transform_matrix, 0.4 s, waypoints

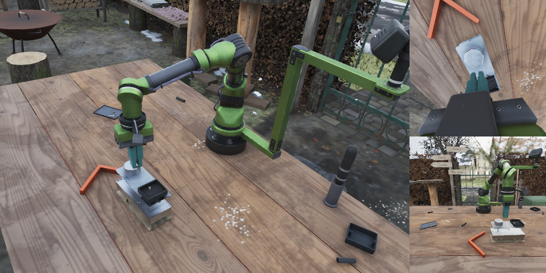R 448 101 163, 0 3 -100, -99 15 0, 6. Camera 760 763 756, -53 -63 -56, -79 60 7
matrix: -0.151 -0.989 0.002 0.448 -0.988 0.151 0.032 0.101 -0.032 0.003 -0.999 0.163; gripper: 0.006

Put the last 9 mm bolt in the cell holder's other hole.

matrix: 0.028 -1.000 -0.007 0.440 -0.980 -0.028 0.195 0.175 -0.195 0.002 -0.981 0.140; gripper: 0.000
